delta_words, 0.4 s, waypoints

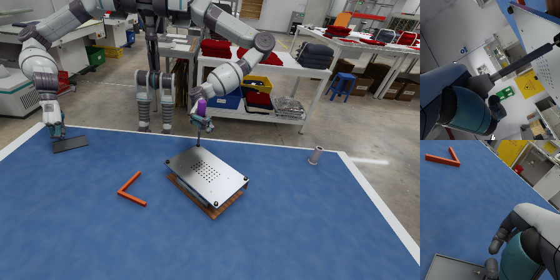R -639 625 776, 0 100 0, 32 0 -95, 0, tips 24 43 133, 27 74 136, 9 54 92. L 63 461 717, 72 2 -69, 69 8 72, 0, tips 48 -74 129, 29 -47 85, 8 -47 83. Base. Camera 1461, 6 60 80, 100 -10 0

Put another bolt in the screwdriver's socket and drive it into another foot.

R right 0 tipright 1 open 1t500500500i500500500m500500500 L down 3 away 1 tipaway 0t498496498i502490487m500490490 B500500500
